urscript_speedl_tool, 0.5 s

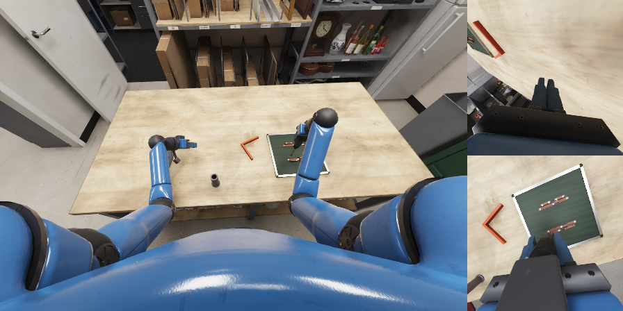R 327 610 468, 4 94 34, 99 0 -11, 37. L -231 744 520, 54 72 44, -84 47 26, 6. Base. Camera 829, 0 86 52, 100 0 0

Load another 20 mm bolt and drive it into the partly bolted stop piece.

speedl(in_tool([-0.016, 0.031, 0.014, 0.00, 0.00, 0.00]), a=5) # right
rq_move(181) # right
speedl(in_tool([0.037, 0.099, -0.046, -0.31, 0.45, 1.18]), a=5) # left
rq_move(233) # left
set_base([0.000, 0.000, 0.000])
